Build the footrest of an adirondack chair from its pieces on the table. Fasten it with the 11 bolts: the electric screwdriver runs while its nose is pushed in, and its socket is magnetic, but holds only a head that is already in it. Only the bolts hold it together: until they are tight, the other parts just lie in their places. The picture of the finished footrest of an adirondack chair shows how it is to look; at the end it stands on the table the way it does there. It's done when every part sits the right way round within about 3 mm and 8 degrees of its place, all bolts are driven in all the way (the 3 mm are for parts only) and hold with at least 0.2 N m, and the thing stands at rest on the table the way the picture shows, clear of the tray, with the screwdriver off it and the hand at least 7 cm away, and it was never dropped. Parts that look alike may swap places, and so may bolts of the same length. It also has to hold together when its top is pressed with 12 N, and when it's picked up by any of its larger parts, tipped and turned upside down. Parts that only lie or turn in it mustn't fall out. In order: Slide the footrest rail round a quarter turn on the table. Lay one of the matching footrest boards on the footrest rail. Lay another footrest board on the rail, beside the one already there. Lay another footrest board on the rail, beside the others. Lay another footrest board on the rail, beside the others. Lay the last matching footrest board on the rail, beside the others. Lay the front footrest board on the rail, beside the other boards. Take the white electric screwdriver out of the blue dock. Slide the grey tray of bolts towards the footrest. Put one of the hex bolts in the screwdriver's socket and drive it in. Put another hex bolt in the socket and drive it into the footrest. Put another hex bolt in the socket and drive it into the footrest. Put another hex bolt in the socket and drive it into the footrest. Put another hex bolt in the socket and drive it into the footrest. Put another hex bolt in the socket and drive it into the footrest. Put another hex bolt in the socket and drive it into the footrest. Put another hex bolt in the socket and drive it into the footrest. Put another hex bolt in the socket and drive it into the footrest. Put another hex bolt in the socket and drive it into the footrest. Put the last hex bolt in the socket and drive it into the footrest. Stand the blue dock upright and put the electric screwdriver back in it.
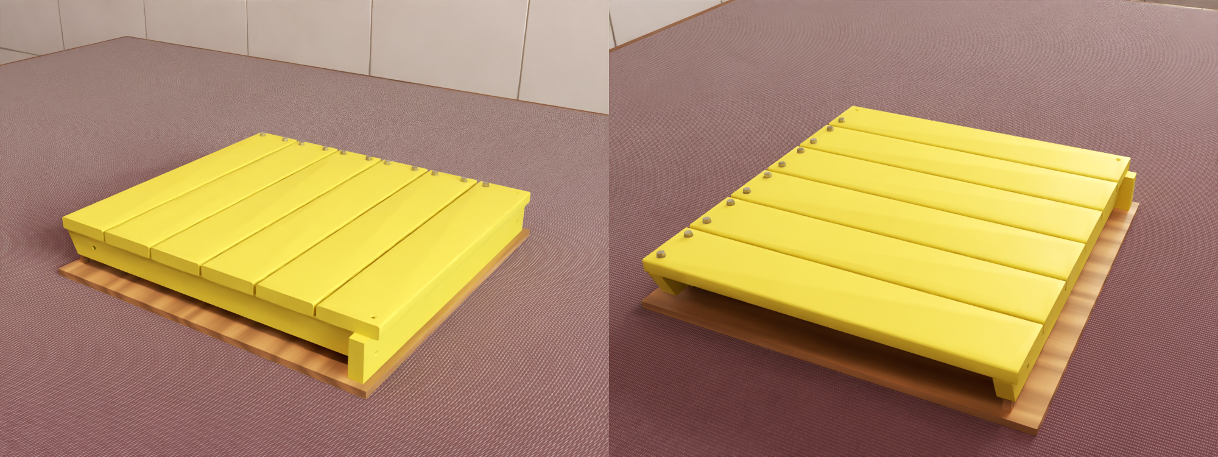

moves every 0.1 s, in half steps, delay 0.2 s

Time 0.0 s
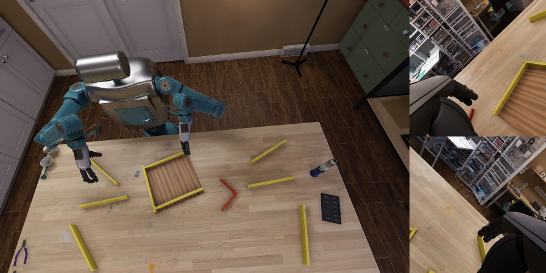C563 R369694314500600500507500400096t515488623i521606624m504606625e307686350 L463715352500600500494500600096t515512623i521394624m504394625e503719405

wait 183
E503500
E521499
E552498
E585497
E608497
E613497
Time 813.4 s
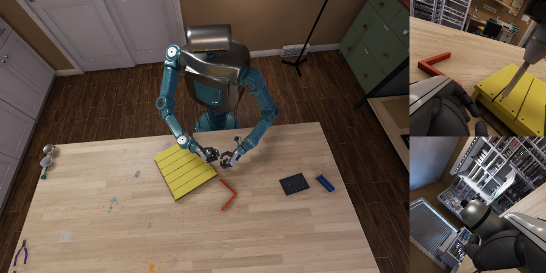C563 R507735343599499512512501401000t535563603i520537569m506536568e426734426 L506778349415551516508483598002t518466606i518440607m507456574e590761425

hold
hold
R500498500
hold
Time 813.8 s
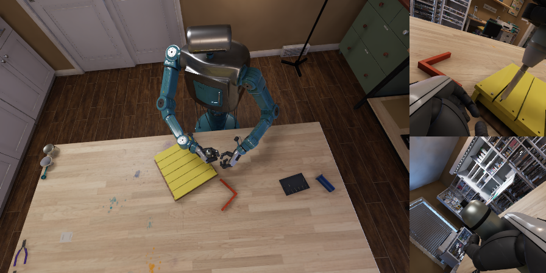C563 R507736343599498512512501401000t535563603i520537569m506536568e426735427 L506778349415551516508483598002t518466606i518440607m507456574e590761425

hold
Rm500510488
hold
hold
hold
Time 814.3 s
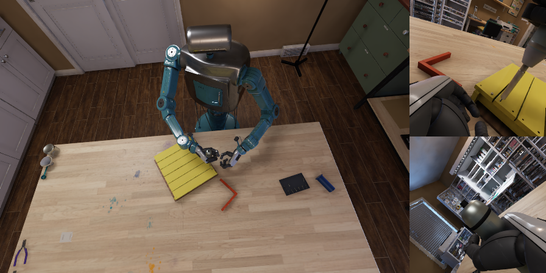C563 R507736343599498512512501401000t535563603i520537569m505536568e426735427 L506778349415551516508483598002t518466606i518440607m507456574e590761425

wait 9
R500504500
R500508500
R500508500500500502500
R502506500
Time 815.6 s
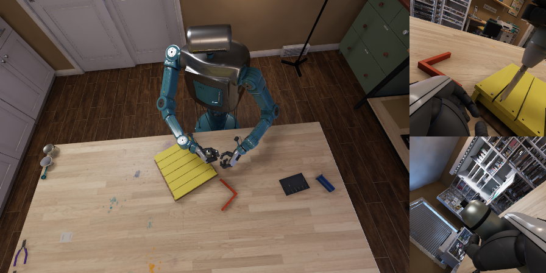C563 R506737343599498512512501401000t535563603i520537569m505536568e426735427 L506778349415551516508483598002t518466606i518440607m507456574e590761425

hold
R500504500
hold
hold
Re512516508
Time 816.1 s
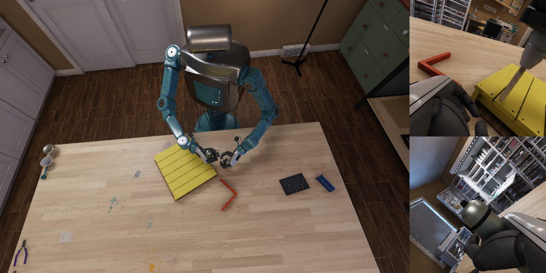C563 R507737343599499513513501401000t535563603i520537569m505536568e427735427 L506778349415551516508483598002t518466606i518440607m507456574e590761425

R500506500
R500508500
R498508500
R498508500
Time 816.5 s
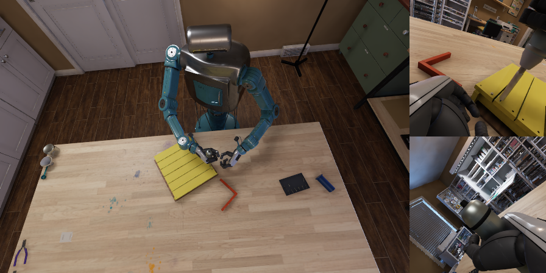C563 R507738343599499513513500401000t535563603i520537569m506536568e428737428 L506778349415551516508483598002t518466606i518440607m507456574e590761425

R500508500
R500510500
hold
hold
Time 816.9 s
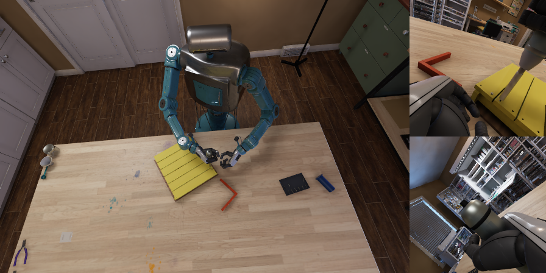C563 R507738343599500513513500401000t535563603i520537569m506536568e429737428 L506778349415551516508483598002t518466606i518440607m507456574e590761425

R498508500
hold
R498510500
hold
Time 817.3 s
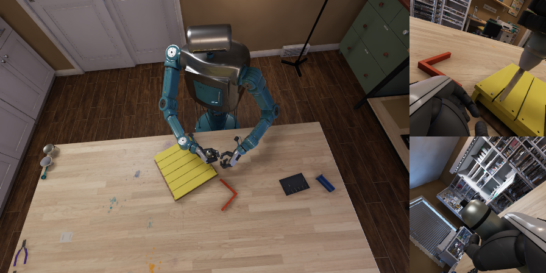C563 R507738343599500513513500401000t535563603i520537569m506536568e428737428 L506778349415551516508483598002t518466606i518440607m507456574e590761425

hold
hold
hold
R498510500
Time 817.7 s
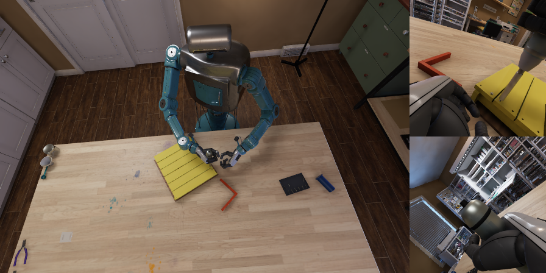C563 R507738343599500513513500401000t535563603i520537569m506536568e429737428 L506778349415551516508483598002t518466606i518440607m507456574e590761425

hold
hold
hold
hold
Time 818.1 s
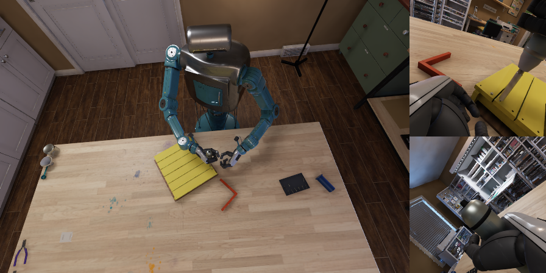C563 R507739343599500513513500401000t535563603i520537569m506536568e429737428 L506778349415551516508483598002t518466606i518440607m507456574e590761425

hold
R498510500m499510488
hold
hold
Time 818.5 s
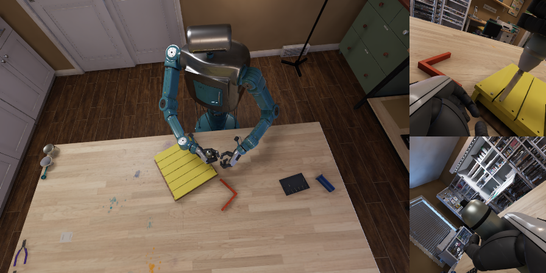C563 R507739343599500513513500401000t535563603i520537569m505536568e429737428 L506778349415551516508483598002t518466606i518440607m507456574e590761425

hold
hold
hold
Rm500510488
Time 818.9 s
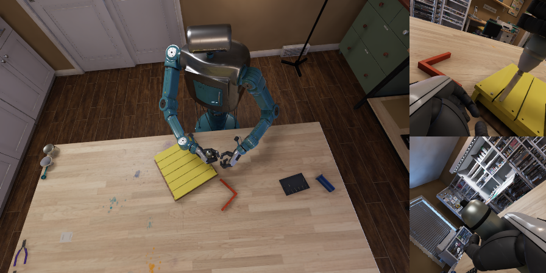C563 R507739343599500513513500401000t535563603i520537569m505536568e429737428 L506778349415551516508483598002t518466606i518440607m507456574e590761425

hold
hold
L508498498502498498500
R498510500 L516494498504496496500
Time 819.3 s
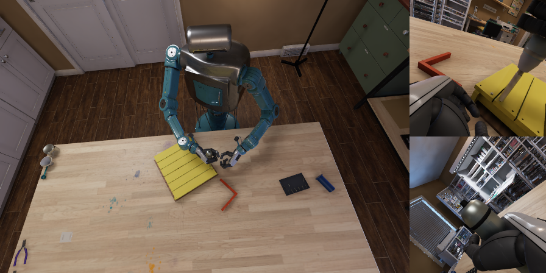C563 R507739343599500513513500401000t535563603i520537569m505536568e429737428 L506778349415551516508483598002t518466606i518440607m507456574e590761425

L530484496506492494500
L544474494508486492500
Rm501510488 L562466495512480488500
L576460495516478484500
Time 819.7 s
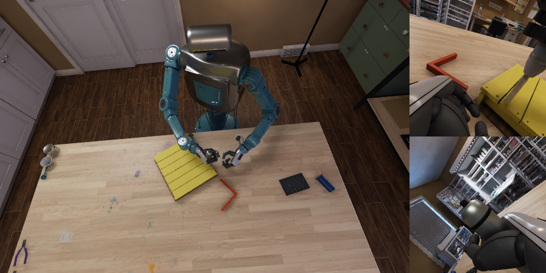C563 R507739343599500513513500401000t535563603i520537569m505536568e429738428 L512775348416553513501478598002t518466606i518440607m507456574e593759425

L586456493518476482500
L590454491518474482500
R500510500 L590452491518472482500
L588450489518472480500
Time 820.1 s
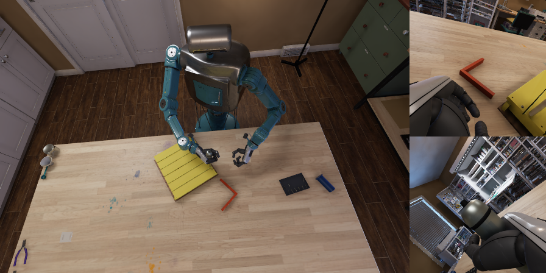C563 R507739343599500513513500401000t535563603i520537569m506536568e429738428 L532765346422563504478467592002t518466606i518440607m507456574e601753425

Rm500510488 L588450491520472480500
L588454491520472480500
L586462485518472478500
Rm499510488 L584470477518470476500
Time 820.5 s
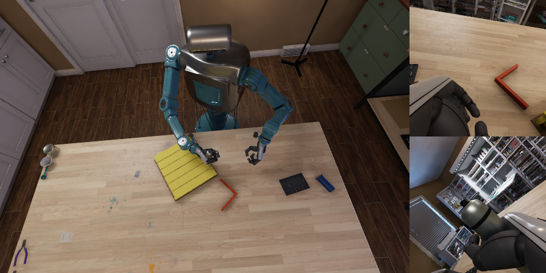C563 R507739343599500513513500401000t535563603i520537569m506536568e429738428 L551756344432573498455460580002t518466606i518440607m507456574e608744421

L582484471516468474500
R498510498 L582500465516466470500
L582514459516462466500
L578526455514462462500
